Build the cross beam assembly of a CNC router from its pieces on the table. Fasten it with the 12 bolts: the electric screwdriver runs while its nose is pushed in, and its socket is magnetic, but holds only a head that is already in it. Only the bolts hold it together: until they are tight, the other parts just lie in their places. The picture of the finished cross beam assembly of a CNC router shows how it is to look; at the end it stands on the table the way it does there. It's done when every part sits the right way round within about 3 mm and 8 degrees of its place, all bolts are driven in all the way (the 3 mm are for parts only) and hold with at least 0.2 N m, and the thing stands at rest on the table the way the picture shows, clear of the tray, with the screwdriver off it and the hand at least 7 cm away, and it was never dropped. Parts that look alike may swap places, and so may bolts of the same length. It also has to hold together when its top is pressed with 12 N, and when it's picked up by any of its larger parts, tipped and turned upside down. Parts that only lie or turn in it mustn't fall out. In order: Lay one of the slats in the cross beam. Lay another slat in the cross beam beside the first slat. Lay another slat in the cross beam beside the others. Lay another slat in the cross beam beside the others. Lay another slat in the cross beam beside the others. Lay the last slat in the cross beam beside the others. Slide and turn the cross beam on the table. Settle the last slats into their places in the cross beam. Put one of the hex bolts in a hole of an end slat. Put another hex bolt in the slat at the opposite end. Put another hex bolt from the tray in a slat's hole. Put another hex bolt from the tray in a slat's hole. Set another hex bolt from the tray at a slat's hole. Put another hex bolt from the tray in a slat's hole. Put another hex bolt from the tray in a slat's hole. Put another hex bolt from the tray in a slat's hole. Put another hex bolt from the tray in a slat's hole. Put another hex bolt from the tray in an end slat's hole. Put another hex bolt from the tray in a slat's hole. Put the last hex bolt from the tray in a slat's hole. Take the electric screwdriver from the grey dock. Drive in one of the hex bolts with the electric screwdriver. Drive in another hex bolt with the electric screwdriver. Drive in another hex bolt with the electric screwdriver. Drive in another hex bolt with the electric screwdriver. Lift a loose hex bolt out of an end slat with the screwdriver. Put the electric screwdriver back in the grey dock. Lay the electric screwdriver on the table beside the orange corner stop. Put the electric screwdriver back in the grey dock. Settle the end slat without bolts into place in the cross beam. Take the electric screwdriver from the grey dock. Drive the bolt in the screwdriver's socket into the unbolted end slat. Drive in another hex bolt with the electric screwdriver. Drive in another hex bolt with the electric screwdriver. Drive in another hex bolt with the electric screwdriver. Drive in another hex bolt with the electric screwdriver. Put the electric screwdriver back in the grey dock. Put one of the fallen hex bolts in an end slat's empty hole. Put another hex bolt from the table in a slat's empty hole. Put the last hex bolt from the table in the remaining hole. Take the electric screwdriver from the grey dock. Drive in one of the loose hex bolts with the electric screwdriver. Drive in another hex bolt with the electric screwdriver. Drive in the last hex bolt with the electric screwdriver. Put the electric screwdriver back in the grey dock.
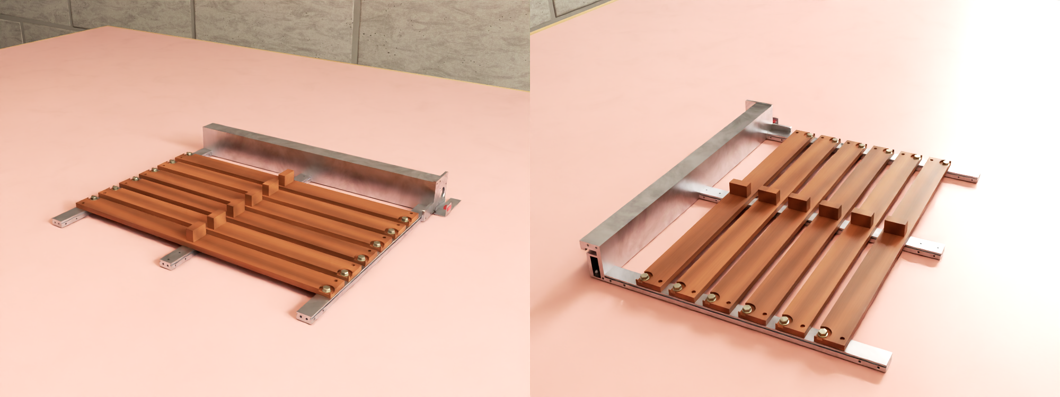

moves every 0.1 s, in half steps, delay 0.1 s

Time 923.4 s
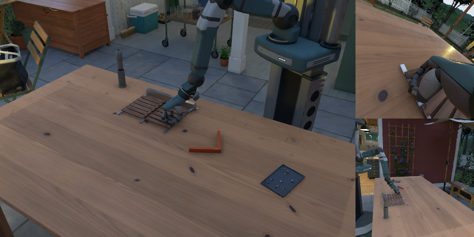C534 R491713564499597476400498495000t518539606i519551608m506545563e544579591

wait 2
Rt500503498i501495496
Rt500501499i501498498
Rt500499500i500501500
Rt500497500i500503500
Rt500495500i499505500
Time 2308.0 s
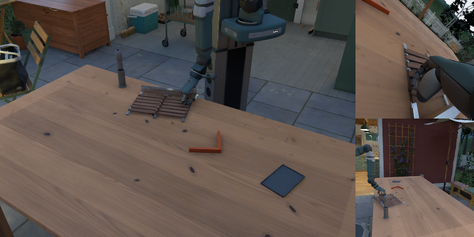C534 R512714608500600496422498437000t518540605i519554607m507544568e535574633

Rt500499500i500501500
Rt500497500i500503500
hold
Rt500497500i500503500m500500502
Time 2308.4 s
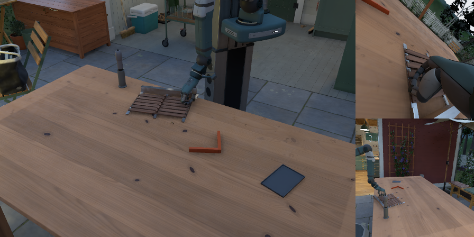C534 R512714608500600496422498437000t518539606i519555607m507544568e535574633

hold
Rt499498501m500500505
R500498500i499501501
R500496500
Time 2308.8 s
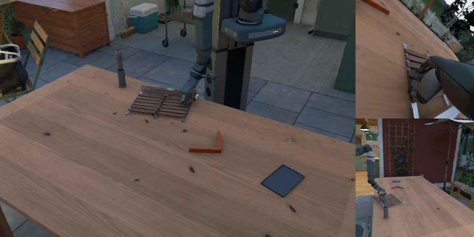C534 R512714608500600496422498437000t518537606i519558607m507544571e535574633

R500492500
R498490501
R497486504
R493488508500502500500
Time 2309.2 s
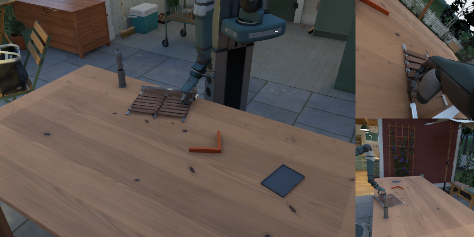C534 R512712608500600496422498437001t517536607i518559608m507544574e535572634

R487494514500506500500
R489498513
hold
R499500503
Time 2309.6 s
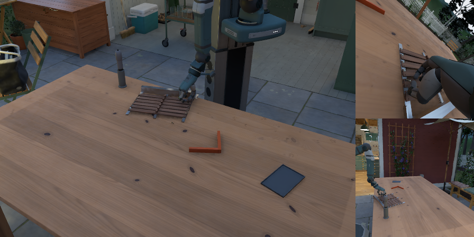C534 R510711610500600496420498440001t517536607i518559608m507544574e535571636

hold
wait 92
R502500499t500494500i499505500
R507500496t500492500i499508499
R515502494499498498500t500493500
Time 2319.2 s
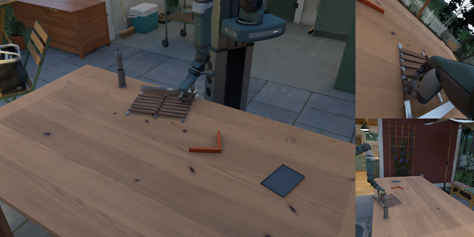C534 R510711610500600496420498440005t517533606i518561608m507544574e535571636

R512508496
R506514499i500501500
R502512499
R500506500
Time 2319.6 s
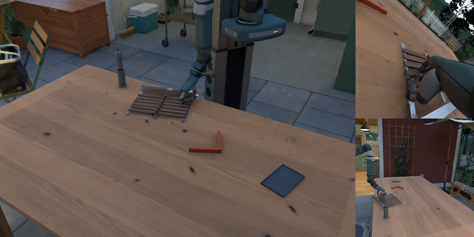C534 R512712610501600496421498439012t517528606i517566607m507544574e535572634

hold
hold
R500502500
hold
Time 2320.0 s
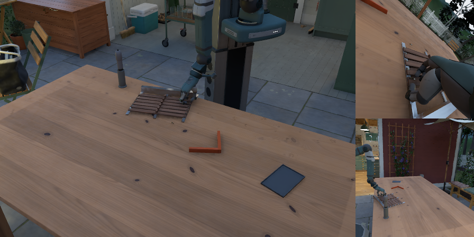C534 R512713610501600496421498439012t517528606i517566607m507544574e534573634

R500500500
hold
R501500502
R504500503
R504500503
R504498503
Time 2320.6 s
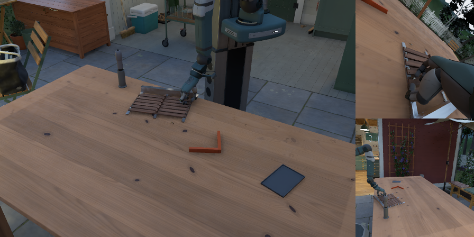C534 R513713610501600496421498439012t517528606i517566607m507544574e534573634

hold
R502500504
R504500503
hold
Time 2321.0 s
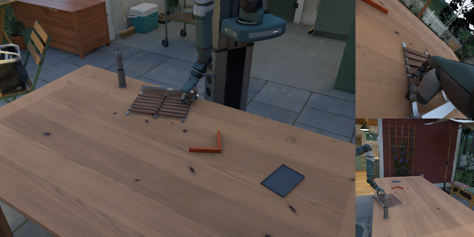C534 R513713611501600496421498439012t517528606i517566607m507544574e534573634

R503500501
R504500503
hold
hold
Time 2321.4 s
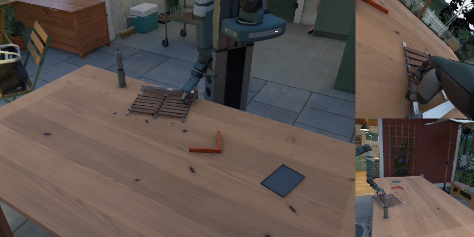C534 R514713611501600496421498439012t517528606i517566607m507544574e534573634

hold
hold
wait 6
R500498500
R497494499
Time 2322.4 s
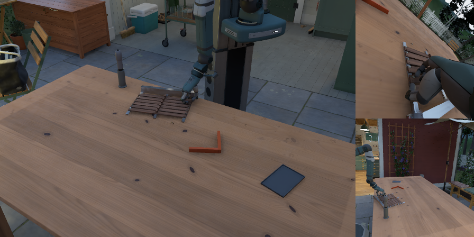C534 R514713611501600496421498439012t517528606i517566607m507544574e535573634

R496490497
R496486497t500501500i500499500
R496486500495508498500t500505500i500495500
R495494503488518495500
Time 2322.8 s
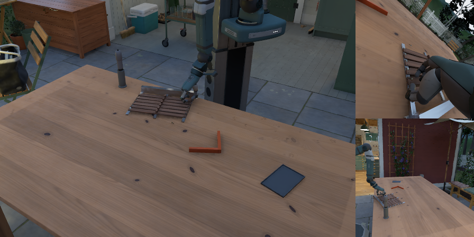C534 R513711611501600495420498440012t517528606i517566607m507544574e535571635

R495500503485524492500i500495500
R495502503484526491500t500502500i500496500
R494500506484526491500
R492500507485524490500t500502500i500498500
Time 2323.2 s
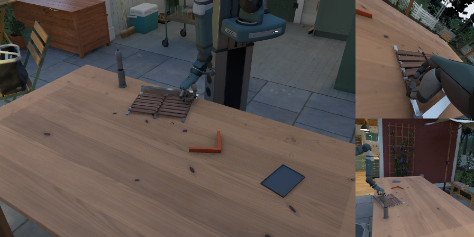C534 R512710611505598483411497455004t517533607i518560608m507544574e534572636

R493500504490518494500t500498500
R496500502495508498500t500500499i500498499m500500499
Rm500500497
hold
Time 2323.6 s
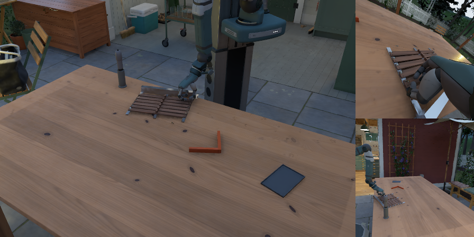C534 R511710611507597476406498465003t517533606i518558607m507544573e533572637

Rt500501500i500499500m500500497
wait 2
Ri500502501m499500503
Rt500501501m499500502
Rm500500502
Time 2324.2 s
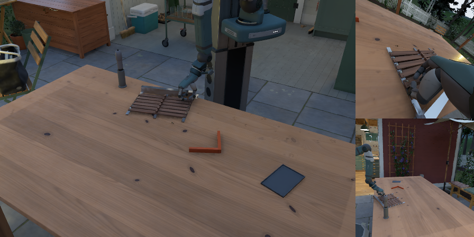C534 R511710611507597476406498465001t517534606i519558608m506544571e533573637

Rt500501500m500500502
hold
Rm500500502
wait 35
R496502502503498501500t500504500i500495500
R493510504508492502500
R494512506509490504500i500495500
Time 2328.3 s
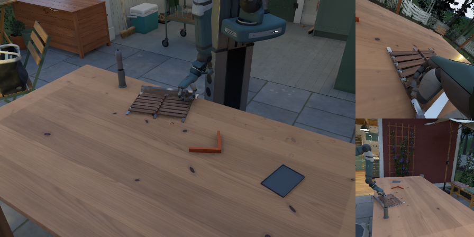C534 R511711611507597477407498464000t517536606i519558608m506544574e533573637

R496508505t500502500i501495499
Rt500503500
R500500500t500503500
Rt500499500i500499500
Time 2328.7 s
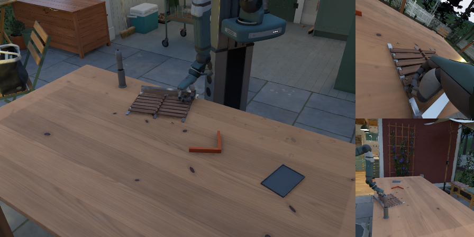C534 R510712612506598481408498460000t517540607i519552608m506544574e532574637

Rt500501499i500498499m500500499
Ri500497499m500500497
hold
Rm500500497
Rm500500498
hold
R502502499m500500499
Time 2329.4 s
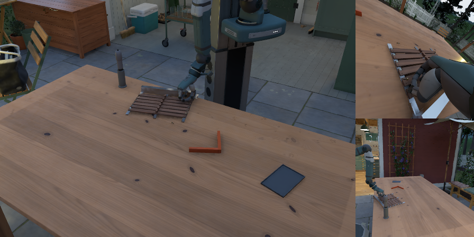C534 R510712612506598481408498460000t517539607i519551608m506544570e532574637

R502504499
R503504496500498500500
R503504494
R503502494500498500500
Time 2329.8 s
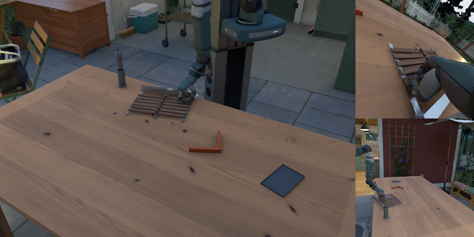C534 R510713612506598481409498459000t517539607i519551608m507544569e532574636

R504500495
R504500495500498500500
R503500494
R502498495500498500500
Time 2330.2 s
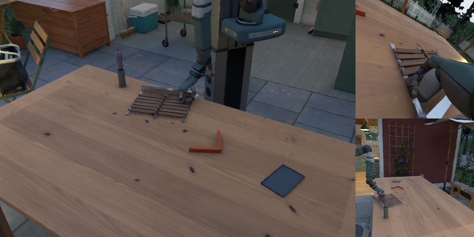C534 R511713611506598482409498458000t517539607i519551608m507544569e532575635

R503496496
R503496496
R503498496
R503498496500498500500
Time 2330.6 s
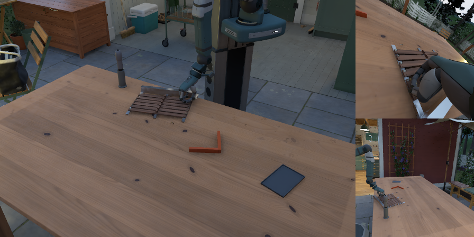C534 R512713610506598482409498458000t517539607i519551608m507544569e533574635

R503498496
R503498496
R501498497
R500494500
